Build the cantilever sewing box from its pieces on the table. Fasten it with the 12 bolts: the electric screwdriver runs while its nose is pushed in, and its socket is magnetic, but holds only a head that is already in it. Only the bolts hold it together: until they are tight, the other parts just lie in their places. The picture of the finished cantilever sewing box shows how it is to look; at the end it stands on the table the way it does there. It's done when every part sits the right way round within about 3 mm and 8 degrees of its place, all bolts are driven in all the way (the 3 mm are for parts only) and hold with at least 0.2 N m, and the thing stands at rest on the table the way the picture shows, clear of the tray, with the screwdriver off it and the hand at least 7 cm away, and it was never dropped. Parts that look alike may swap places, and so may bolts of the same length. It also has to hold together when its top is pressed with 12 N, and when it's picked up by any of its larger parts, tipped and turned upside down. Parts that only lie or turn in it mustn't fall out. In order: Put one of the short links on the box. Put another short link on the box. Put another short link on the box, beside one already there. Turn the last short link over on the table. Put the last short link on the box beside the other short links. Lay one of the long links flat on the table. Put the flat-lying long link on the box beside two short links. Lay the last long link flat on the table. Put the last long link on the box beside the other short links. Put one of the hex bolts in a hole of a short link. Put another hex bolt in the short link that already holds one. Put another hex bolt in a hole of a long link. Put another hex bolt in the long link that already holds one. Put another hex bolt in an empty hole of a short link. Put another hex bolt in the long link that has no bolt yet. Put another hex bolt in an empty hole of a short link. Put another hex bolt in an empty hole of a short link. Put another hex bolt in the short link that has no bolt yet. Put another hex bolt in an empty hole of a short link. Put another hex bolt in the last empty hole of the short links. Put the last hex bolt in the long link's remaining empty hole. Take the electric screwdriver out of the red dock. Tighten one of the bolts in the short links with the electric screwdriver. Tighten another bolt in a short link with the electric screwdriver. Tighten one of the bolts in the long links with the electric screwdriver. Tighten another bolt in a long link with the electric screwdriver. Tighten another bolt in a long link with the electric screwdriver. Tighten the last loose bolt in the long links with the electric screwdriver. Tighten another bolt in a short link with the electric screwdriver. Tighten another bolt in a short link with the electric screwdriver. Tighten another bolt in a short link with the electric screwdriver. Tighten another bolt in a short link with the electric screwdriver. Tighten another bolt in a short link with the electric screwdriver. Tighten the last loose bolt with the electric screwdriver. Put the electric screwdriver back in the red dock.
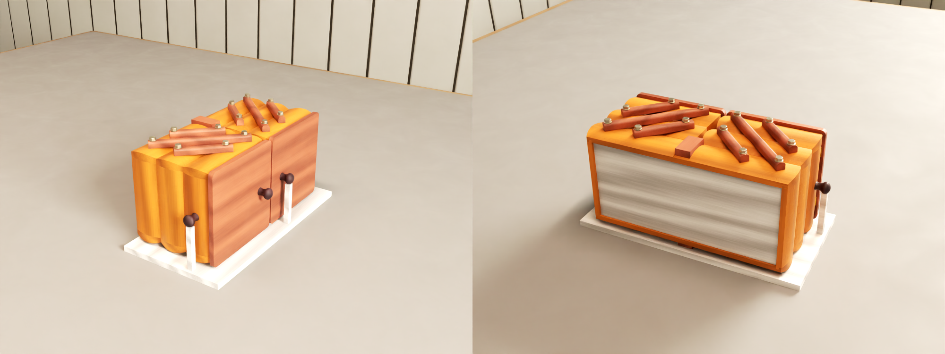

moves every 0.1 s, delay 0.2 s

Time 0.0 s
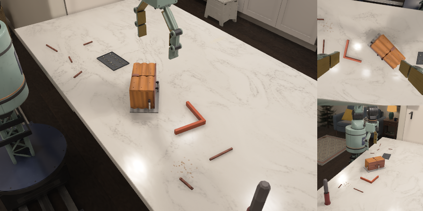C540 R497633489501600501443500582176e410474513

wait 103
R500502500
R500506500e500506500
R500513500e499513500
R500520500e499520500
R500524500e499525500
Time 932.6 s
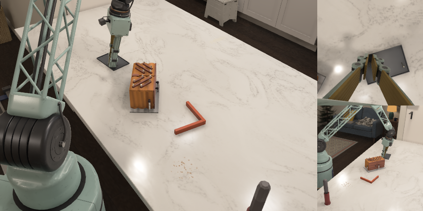C540 R443698566479598494472500596011e447525498

R500501500
hold
R500501500500500501496
hold
hold
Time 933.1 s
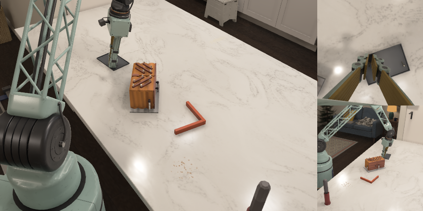C540 R443698566479598495474499597011e447525498

hold
hold
R500501500500500500497
hold
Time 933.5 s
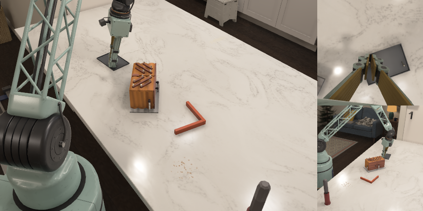C540 R443698566478598495474499597007e447525498

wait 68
R500499500
R500496500
R501492499498499500500
R502489497497497500500
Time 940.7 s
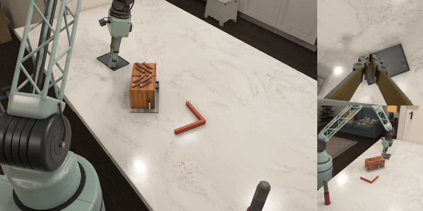C540 R443698566479598495474499597006e447525497

R503486496494493501500
R505483493491490502500
R507482490488487503500
R508481487485484503500
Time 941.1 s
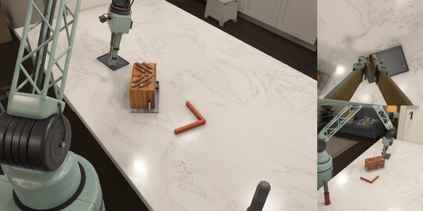C540 R444692565478597488467504594006e447525497

R510482486483482504500
R511484485481480504500
R512485484480479504500
R511486483480479504500
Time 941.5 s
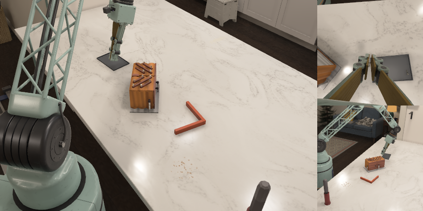C540 R447685560479592468449517584006e448529501

R511487483479480504500
R511487484479480503500
R511488484479479503500
R511489483480478503500
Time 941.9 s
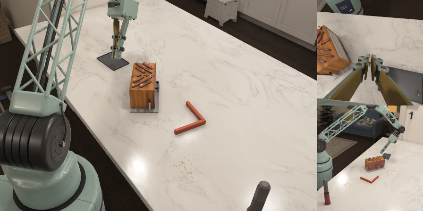C540 R452678552489578438424533556006e446544513

R512490484480479503500
R512490485479479503500
R512491485479479503500
R511492484479478503500
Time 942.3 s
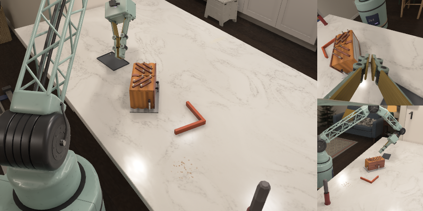C540 R457673546507559420410539521006e440555521

R511491484480478503500
R511492485480478502500
R512493485481478502500
R511494486481478503500
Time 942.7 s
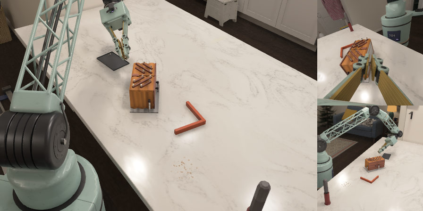C540 R462670539530537412407534483006e431561525

R511494485481478503500
R511496486481479503500
R510499487483481503500
R509501489485483503500
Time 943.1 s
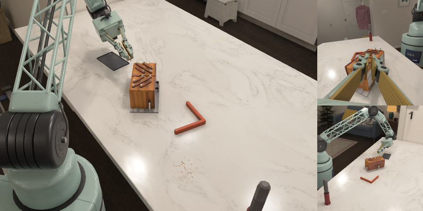C540 R467668533554517418417520449006e421563527

R507503491488485502500
R505505493491489502500
R503506495494493502500
R503506497497496501500
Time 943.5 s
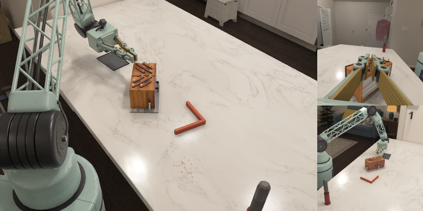C540 R470669528572503430430505428006e414564527

R501504499
R500503500
hold
hold
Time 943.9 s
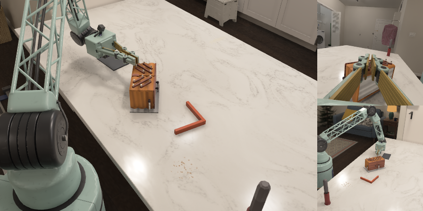C540 R471671527575501434434501425006e413566527

hold
hold
hold
hold
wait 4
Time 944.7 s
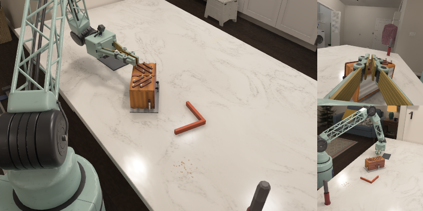C540 R471671527575501434434501425006e413566527

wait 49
R500501500
R500502500
R500502500
R500502500
hold
R500501500
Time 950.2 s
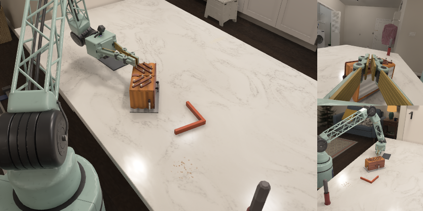C540 R471672527575501434434501425006e413566528

hold
hold
hold
hold
hold
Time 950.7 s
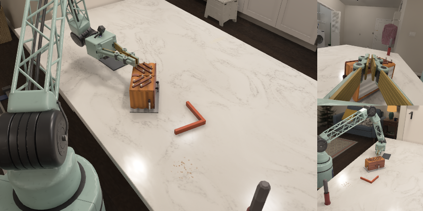C540 R471672527575501434434501425006e413567528

hold
hold
hold
hold
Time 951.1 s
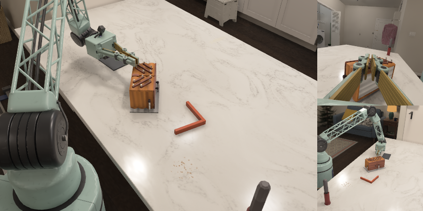C540 R471672527575501434434501425006e413566528

hold
hold
hold
hold
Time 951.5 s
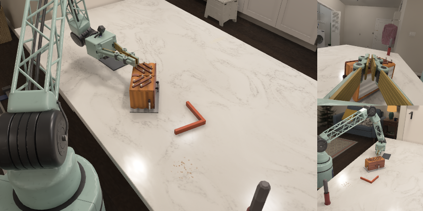C540 R471672527575501434434501425006e413566528

hold
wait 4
R500500500501500502500
R500500500502500504500
hold
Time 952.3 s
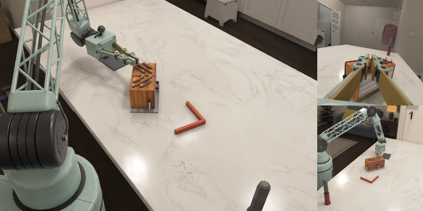C540 R471672527575501434434501425006e413566528

hold
hold
R500500500
hold
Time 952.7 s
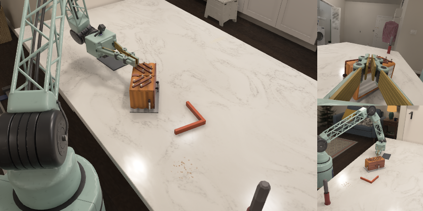C540 R471672527575505434434500425006e413564526

hold
hold
hold
hold
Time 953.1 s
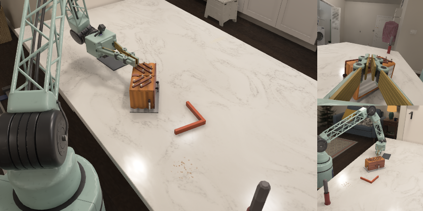C540 R471672527575505434434500425006e413564526

hold
hold
hold
hold
